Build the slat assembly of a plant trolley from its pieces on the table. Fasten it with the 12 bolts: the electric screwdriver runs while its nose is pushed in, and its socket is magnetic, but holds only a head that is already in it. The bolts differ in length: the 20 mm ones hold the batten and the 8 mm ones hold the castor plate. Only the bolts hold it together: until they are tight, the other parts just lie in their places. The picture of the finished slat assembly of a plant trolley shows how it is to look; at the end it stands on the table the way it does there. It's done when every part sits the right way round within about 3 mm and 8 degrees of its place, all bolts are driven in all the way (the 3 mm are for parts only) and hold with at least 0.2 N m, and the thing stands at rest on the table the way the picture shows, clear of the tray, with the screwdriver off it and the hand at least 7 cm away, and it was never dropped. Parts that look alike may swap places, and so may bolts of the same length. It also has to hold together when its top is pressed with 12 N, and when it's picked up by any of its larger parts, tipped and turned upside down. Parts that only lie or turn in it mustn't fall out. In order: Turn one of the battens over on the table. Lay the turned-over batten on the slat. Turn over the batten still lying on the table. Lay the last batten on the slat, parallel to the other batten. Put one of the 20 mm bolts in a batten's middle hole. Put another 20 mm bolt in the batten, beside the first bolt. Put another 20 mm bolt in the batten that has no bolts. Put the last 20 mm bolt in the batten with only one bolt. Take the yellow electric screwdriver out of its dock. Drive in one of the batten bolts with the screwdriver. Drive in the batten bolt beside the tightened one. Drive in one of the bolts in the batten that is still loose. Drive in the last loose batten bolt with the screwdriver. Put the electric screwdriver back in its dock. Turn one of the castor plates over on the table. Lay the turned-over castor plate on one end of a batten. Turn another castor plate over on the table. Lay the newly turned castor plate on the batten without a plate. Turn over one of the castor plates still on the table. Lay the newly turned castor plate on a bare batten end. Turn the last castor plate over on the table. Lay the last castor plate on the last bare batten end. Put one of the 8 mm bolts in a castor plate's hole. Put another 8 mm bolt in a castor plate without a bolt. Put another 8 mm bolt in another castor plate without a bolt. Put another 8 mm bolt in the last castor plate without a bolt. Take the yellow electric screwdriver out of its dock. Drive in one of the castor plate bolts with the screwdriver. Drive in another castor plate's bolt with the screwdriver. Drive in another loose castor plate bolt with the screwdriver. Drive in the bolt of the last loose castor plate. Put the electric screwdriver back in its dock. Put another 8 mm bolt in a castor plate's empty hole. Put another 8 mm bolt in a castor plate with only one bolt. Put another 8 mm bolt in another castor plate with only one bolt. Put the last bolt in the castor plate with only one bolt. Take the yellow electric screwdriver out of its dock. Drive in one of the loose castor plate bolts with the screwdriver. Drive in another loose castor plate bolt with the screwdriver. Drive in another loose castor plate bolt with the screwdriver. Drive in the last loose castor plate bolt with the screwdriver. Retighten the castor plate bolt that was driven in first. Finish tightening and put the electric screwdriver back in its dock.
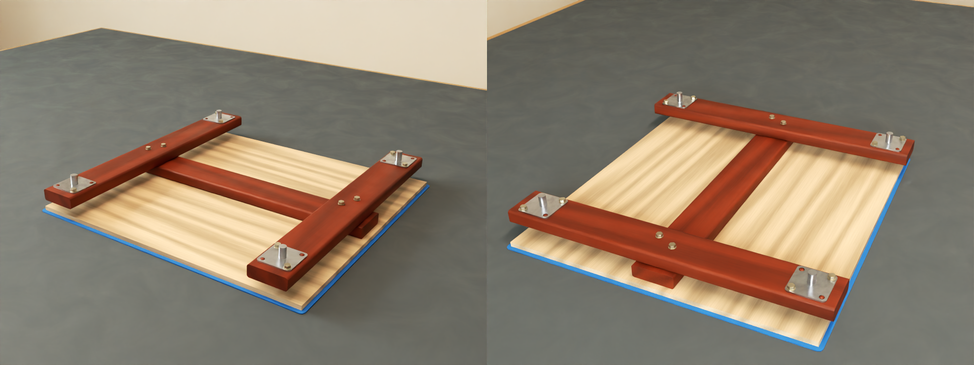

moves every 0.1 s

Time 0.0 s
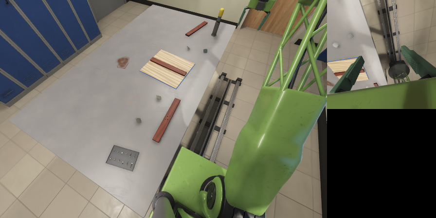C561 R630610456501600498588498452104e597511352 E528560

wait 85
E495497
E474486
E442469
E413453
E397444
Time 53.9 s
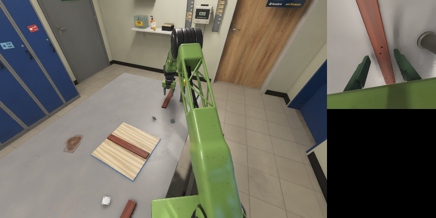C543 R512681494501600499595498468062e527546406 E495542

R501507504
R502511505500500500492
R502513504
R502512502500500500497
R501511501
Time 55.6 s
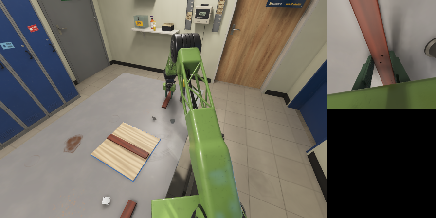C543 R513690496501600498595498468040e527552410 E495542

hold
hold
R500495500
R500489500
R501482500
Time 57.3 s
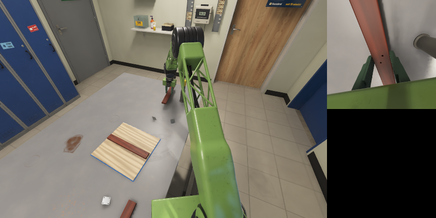C543 R514677496501600498595498468040e528544405 E495542

R499473500
R499467500
R499464500
R499467501
R500475500
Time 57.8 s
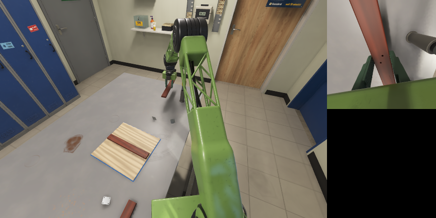C543 R513659496501600499595498468040e528536399 E495542

R501484499
R500493500
hold
hold
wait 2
B501499502
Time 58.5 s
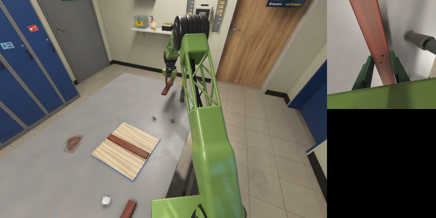C543 R513655496501600498595498468040e528534398 E495542

B502498506
B505497511
B507496517
B510495523
B512493528
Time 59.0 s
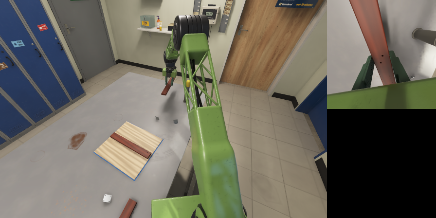C543 R513655496501600498595498468040e527534398 E495542

B514491533
B517489537
B520486542
B522484547
B524481551
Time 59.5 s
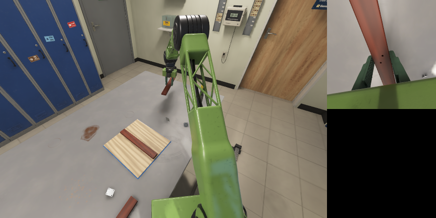C543 R513655496501600498595498468040e526534399 E495542

B527478555
B529474559
B530470563
B531466567
B532461570
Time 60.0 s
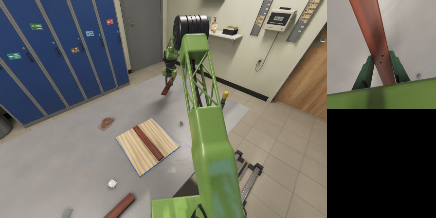C543 R513655496501600498595498468040e528534398 E495542

B532456572
B531452574
B530448577
R500500500 B528443579
B526439581
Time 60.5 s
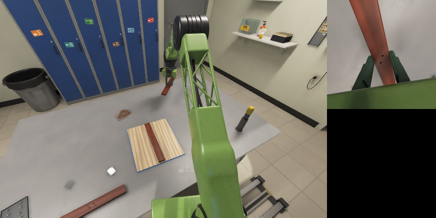C543 R513655496501600498595498468040e527534399 E495542

B523437581
B518434582
B514432583
B511431583
B506432582
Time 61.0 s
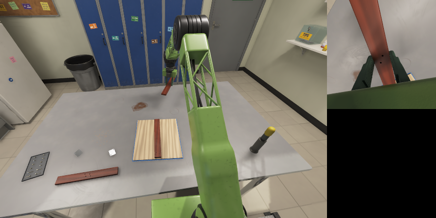C543 R513655496501600498595498468040e528534398 E495542

B501433582
B496434581
B492436580
B490439578
B487443575
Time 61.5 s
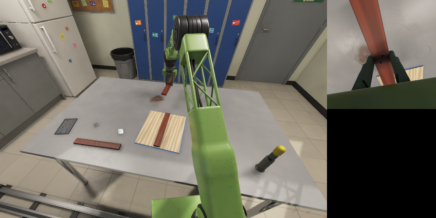C543 R513655496501600498595498468040e528534398 E495542

B483448573
B482452571
B481456568
B480461564
B480465561
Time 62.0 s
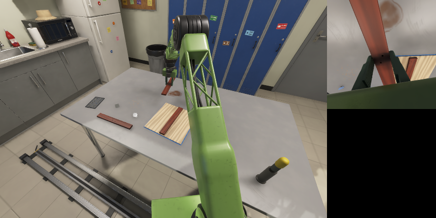C543 R513655496501600499595498468040e528534398 E495542

B480470557
B482474553
B483477549
B484481544
B485484540
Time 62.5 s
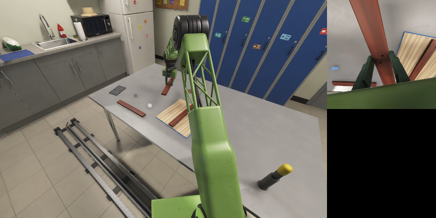C543 R513655496501600499595498468040e528534398 E495542

B487487535
B489490530
B491492524
B494493519
B495496514
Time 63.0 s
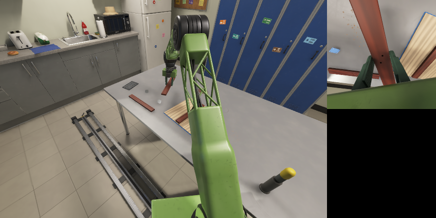C543 R513655496501600499595498468040e528534398 E495542

B496498509
hold
hold
hold
hold
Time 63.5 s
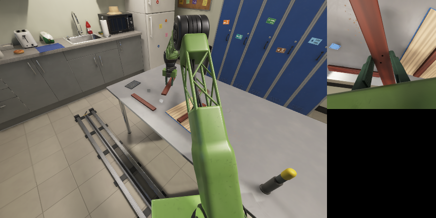C543 R513655496501600498595498468040e528534398 E495542

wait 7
R501500500
R509502497500497500500
R519505494500493500500
R530508491500489500500
R538511488500486500500
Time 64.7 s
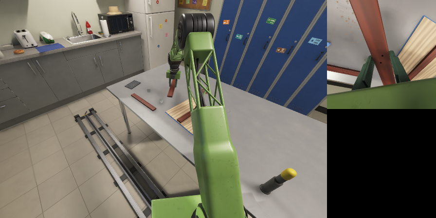C543 R523658493501600499598498481040e533532397 E495542

R544513487500485500500
R546513486500484500500
R547514486500483500500
R547514487500483500500
R547515487499484500500
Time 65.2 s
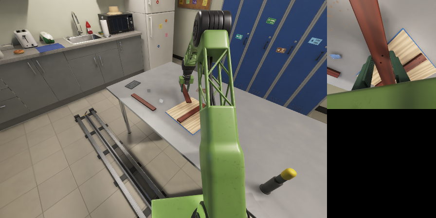C543 R547666486501600499599499510040e548530397 E495542

R548515487500484499500
R548514486500483499500
R547513486500483500500
R547513486500484500500
R546512486500484500500
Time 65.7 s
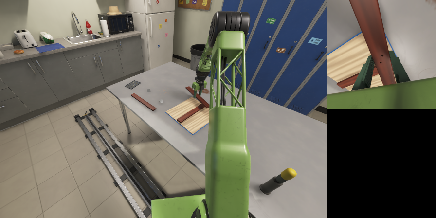C543 R576674477501600500590499544040e564531396 E495542

R543512487500484500500
R540512489500486499500
R531509491500489499500
R520505494500493500500
R509501497500497500500
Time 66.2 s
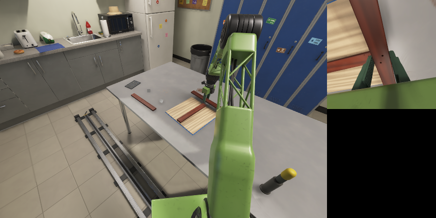C543 R592679472501600500579499562040e577533396 E495542

R503500499
hold
hold
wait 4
R497501496
R491503490
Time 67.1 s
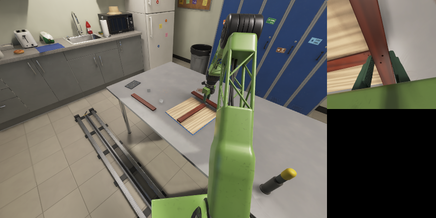C543 R592680471501600500578499562040e577533395 E495542

R487504485
R485505482
R486505484
R490506489499499500500
R495506494
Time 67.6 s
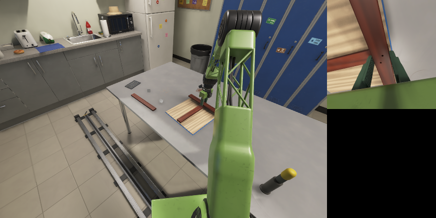C543 R586682463501600500578499563040e573530394 E495542

R498505498500500500500
R500504499
R500504500
R500503500
R500503500
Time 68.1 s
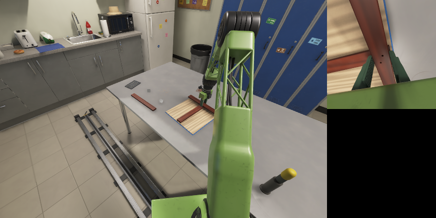C543 R585684463501600500578499563040e573531395 E495542

R500504500
hold
hold
hold
hold
hold
R500503500
R500503499
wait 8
R500503500
hold
R501503499
hold
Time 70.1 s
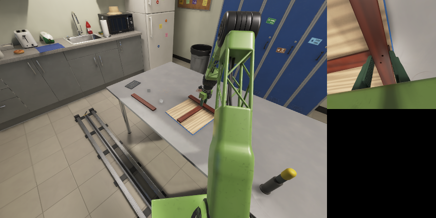C543 R585684463501600501578499562040e573531395 E495542

hold
R500503498
R499503498
hold
R499504499
R499503499
R498503500
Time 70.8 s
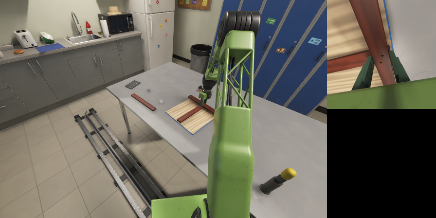C543 R585684463501600501578499563040e573531395 E495542

hold
R500503501
R500503500
hold
R499503499
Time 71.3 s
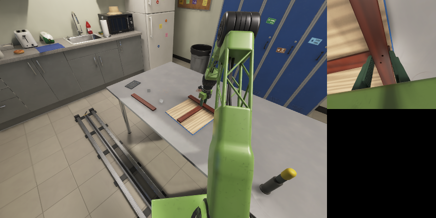C543 R585685463501600500578499563040e573531395 E495542

R500503499500499500500
R500503499
hold
R500503500499499500500
R500504500499499499500
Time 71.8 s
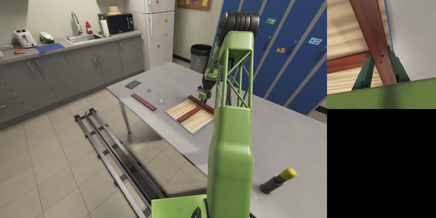C543 R585685463502600500577499563040e573531395 E495542

R500504500499500499500
R501503499
hold
hold
R501503499499500499500
R500503499
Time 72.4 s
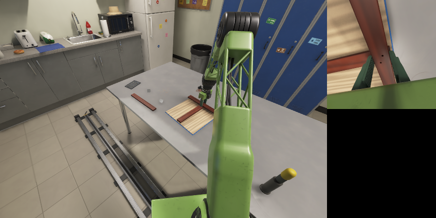C543 R585685463503600500577498563040e572531395 E495542

hold
R501503500
hold
hold
R502503500
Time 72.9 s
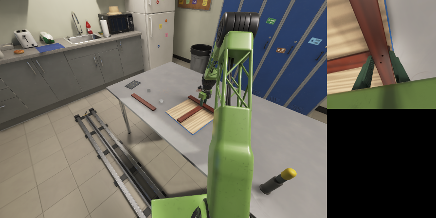C543 R585685463503600499577498563040e572531395 E495542

R503503499
R502503499
R501503498
hold
hold
R501503497
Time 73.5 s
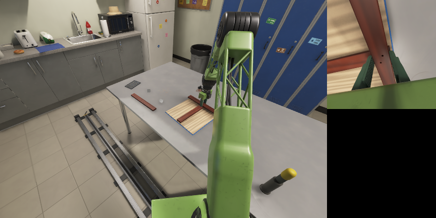C543 R585685463503600500577498563040e572531395 E495542

R500503498
R499504498
R499503499
hold
R499504500
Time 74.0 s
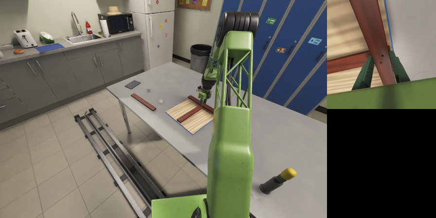C543 R585685463503600499577498563040e572531395 E495542

R499504501
R500503501
R500503502
R500503503
R501503503
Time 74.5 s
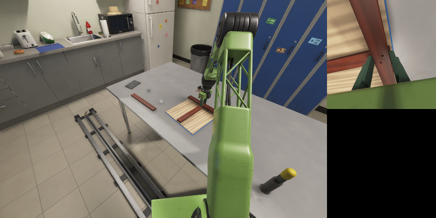C543 R585685463503600498577499563040e572532396 E495542

R502503502
hold
R503503502
hold
R504503501
R504503500
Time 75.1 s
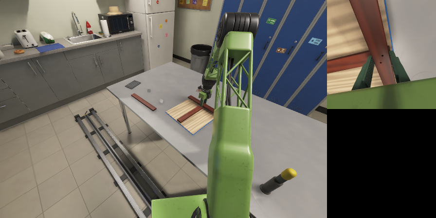C543 R586685463503600498577499563040e573532396 E495542

R503503499
R501502498500500499500
R500503498
R499503498499501499500
R498503499
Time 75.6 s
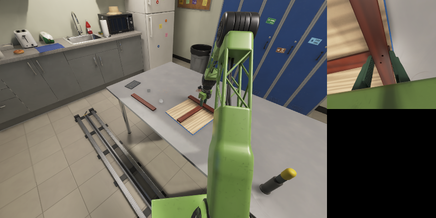C543 R585685463503600500578498563040e572531395 E495542

R499503500499500500500
R499503500499499500500
R500503501
R499504500
R498503499
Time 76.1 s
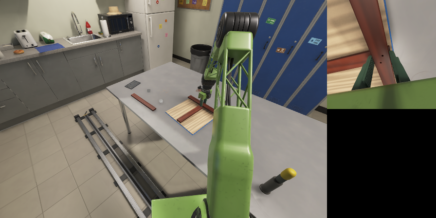C543 R585685463503600499578498563040e572531395 E495542

hold
R497503499
R496503498
R500500500500500500500
hold
